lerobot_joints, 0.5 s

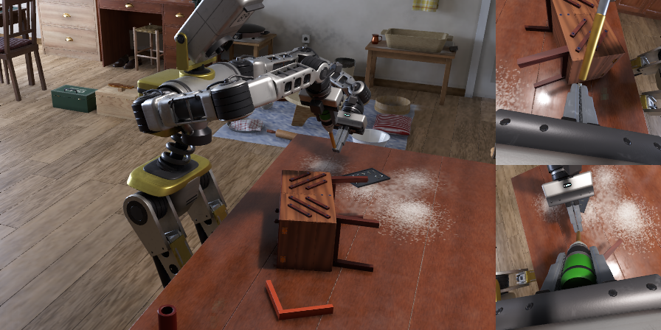R joints 110 13 -91 92 -63 58 -13, 400 130 323, 0 58 -81, 100 0 0, 37. L joints 94 76 -102 104 -44 64 -76, 401 232 194, 0 -75 -66, -100 0 0, 2. Torso joints 379. Base. Camera 987 -1352 885, -45 79 -41, 86 50 2
{"right_j1.pos": 109.5, "right_j2.pos": 13.0, "right_j3.pos": -90.6, "right_j4.pos": 91.7, "right_j5.pos": -63.1, "right_j6.pos": 58.4, "right_j7.pos": -12.8, "right_grip.pos": 33, "left_j1.pos": 94.2, "left_j2.pos": 75.8, "left_j3.pos": -102.1, "left_j4.pos": 104.4, "left_j5.pos": -44.1, "left_j6.pos": 63.6, "left_j7.pos": -76.5, "left_grip.pos": 1, "t1.pos": 378.6, "forward.pos": 0.0, "left.pos": 0.0, "turn_left.pos": 0.0}

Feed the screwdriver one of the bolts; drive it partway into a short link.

{"right_j1.pos": 109.6, "right_j2.pos": 13.2, "right_j3.pos": -90.5, "right_j4.pos": 91.8, "right_j5.pos": -63.1, "right_j6.pos": 58.4, "right_j7.pos": -12.9, "right_grip.pos": 0, "left_j1.pos": 95.9, "left_j2.pos": 75.1, "left_j3.pos": -102.1, "left_j4.pos": 105.8, "left_j5.pos": -48.9, "left_j6.pos": 64.4, "left_j7.pos": -71.7, "left_grip.pos": 0, "t1.pos": 378.7, "forward.pos": 0.0, "left.pos": 0.0, "turn_left.pos": 0.0}
